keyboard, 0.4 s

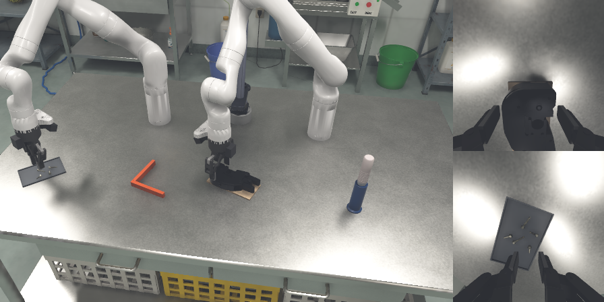R -650 905 1041, -4 100 -5, 78 0 -63, 32. L -21 928 1025, 1 100 0, 52 0 85, 85. Camera 978, 0 64 77, 100 0 0

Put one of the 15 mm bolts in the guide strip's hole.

L> d22 r36 s7 q3
